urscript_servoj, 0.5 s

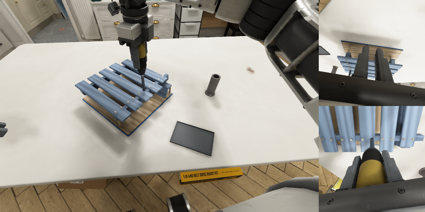R joints 99 16 -88 70 -83 97 5, 519 -64 221, 1 0 -100, 77 -64 0, 36. L joints 49 91 -45 121 108 -67 -32, 374 302 185, 25 -43 -87, 86 51 0, 12. Torso joints 349. Base. Head -15 49. Camera 115 -20 459, 64 -17 -75, -26 -97 0
servoj([1.7360, 0.2837, -1.5391, 1.2288, -1.4521, 1.6980, 0.0835]) # right
rq_move(172) # right
servoj([0.8637, 1.5930, -0.7889, 2.1199, 1.8845, -1.1736, -0.5537]) # left
rq_move(227) # left
set_torso([0.349])
set_base([0.000, 0.000, 0.0000])
set_head([-0.2622, 0.8536])

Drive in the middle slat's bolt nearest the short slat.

servoj([1.7257, 0.2860, -1.5426, 1.2310, -1.4544, 1.6888, 0.0826]) # right
rq_move(208) # right
servoj([0.8643, 1.5900, -0.7882, 2.1176, 1.8836, -1.1766, -0.5534]) # left
set_base([0.000, 0.000, -0.0002])
set_head([-0.2609, 0.8536])
